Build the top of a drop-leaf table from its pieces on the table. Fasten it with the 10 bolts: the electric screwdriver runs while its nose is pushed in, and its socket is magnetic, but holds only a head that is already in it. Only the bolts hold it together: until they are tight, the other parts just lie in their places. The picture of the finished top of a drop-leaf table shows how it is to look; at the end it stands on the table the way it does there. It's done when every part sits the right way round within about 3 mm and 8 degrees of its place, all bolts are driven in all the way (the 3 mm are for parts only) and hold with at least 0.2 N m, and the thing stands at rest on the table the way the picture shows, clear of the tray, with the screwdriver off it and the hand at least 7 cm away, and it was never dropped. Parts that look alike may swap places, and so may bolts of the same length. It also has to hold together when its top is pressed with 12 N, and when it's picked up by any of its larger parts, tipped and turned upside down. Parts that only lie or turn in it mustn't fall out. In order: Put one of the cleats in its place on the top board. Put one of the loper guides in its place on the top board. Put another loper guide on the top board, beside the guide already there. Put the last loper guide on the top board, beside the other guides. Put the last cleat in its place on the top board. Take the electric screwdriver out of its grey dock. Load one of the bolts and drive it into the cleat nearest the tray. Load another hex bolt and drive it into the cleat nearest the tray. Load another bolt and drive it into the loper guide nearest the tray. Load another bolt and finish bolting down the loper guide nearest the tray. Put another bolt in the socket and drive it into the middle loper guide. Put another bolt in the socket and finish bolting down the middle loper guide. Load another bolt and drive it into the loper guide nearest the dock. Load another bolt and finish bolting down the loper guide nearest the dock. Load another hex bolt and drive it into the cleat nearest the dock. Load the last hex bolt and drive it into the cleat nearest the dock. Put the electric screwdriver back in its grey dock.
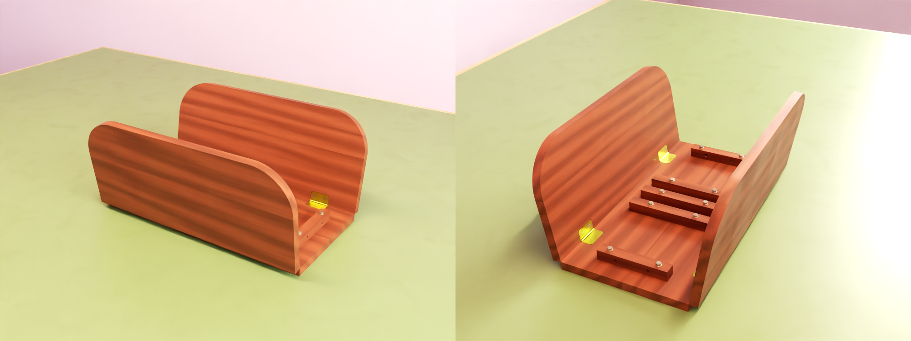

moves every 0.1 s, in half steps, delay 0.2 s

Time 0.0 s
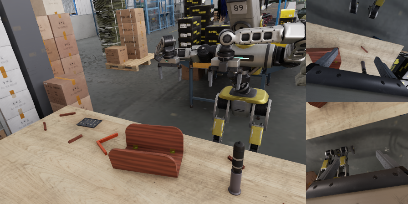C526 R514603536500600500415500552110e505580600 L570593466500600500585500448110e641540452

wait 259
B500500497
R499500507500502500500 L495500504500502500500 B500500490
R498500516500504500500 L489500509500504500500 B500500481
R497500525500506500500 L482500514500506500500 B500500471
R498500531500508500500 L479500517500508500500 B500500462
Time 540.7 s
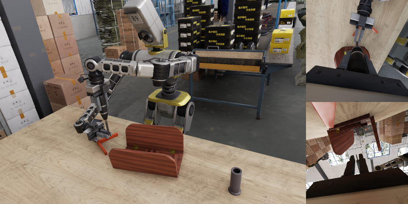C526 R428648471586500448552500586013e403633567 L428608471500600500552500586038e499567469

R445514567532502511500 L560492463500532500500
R448518579546504514500 L576512452500540500500
R449520587554508517500e446446585 L581522450500546500500
R451524591557510518500 L585524448500546500500
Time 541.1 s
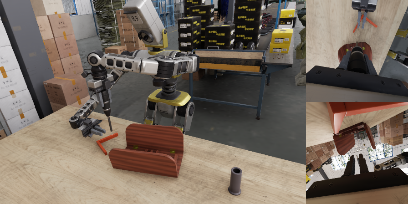C526 R417650482585511448553491584013e397630576 L435602467499600500563500578038e506565465

R451524591557514518500 L585522448500546500500
R449524592555518519500 L584522447501546497500
R447522593553520519500 L584522447501546497500
R447520593552524522500 L585522448500544500500
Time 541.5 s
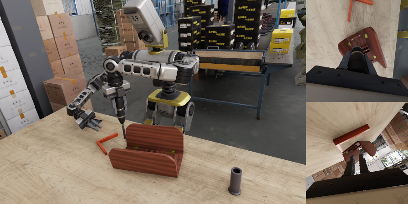C526 R406655501577543453562465570013e386617595 L454608455499600500586501552038e525569456

R447520593550526523500 L583522449500544500500
R445520593548528524500 L583522449500546500500
R443520594547532524500 L573526456500540500500
R445518593543534526500 L546534470499526498500
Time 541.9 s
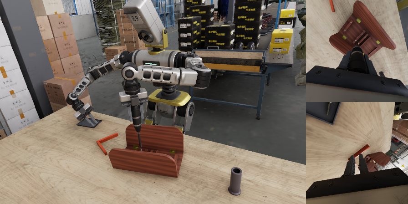C526 R394659522560571463579454541013e383602609 L472613444500600500598500520038e542574453

R442518592542536528500 L520532485499512498500
R441518593538538530500 L505516496
R443514594534538531500 L502502499500502500500
R444512596532538532500
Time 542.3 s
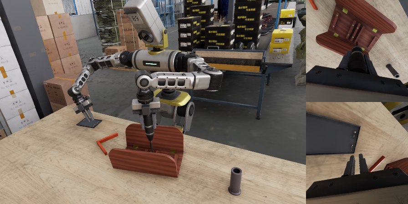C526 R382664543536591478593464504013e383589619 L483621437500600500600500499038e552578454

R448512586527536530500
R460510566519530527500
R472506544512520519500
R487502520
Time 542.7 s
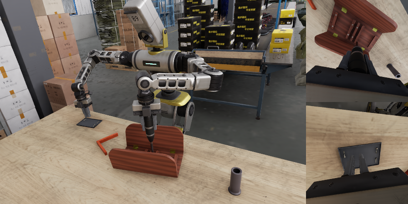C526 R370667563509599494595490471013e386577625 L484621437500600500600500498038e553578454

R496500506503502501500
hold
hold
hold
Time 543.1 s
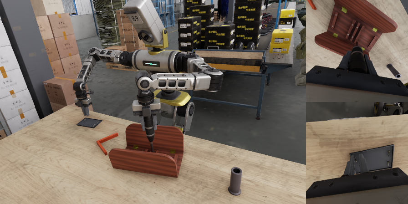C526 R366667569500600500592500462013e387575627 L484621437500600500600500498038e553578454

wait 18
L499500503
L495510509
L494518511
L497518508
L500510504
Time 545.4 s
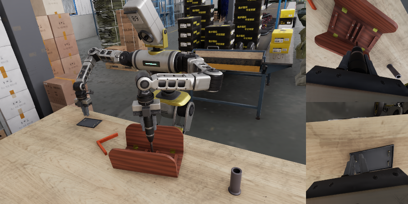C526 R366667568500600500592500462013e387575626 L483622437500600500600500498038e552579454

hold
hold
L500498500
hold
